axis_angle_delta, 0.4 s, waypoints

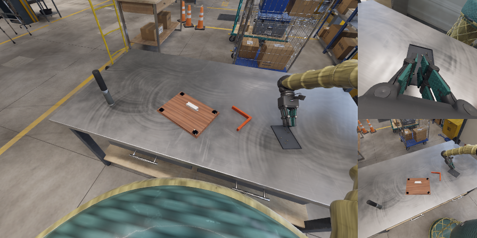R 710 -476 51, -86 -10 -50, -12 99 1, 12. Camera 126 14 664, 63 12 -77, 19 -98 0

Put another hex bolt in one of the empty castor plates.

position: -0.6 0.0 -1.3; rotation: -0.96 0.28 0.03 0.5
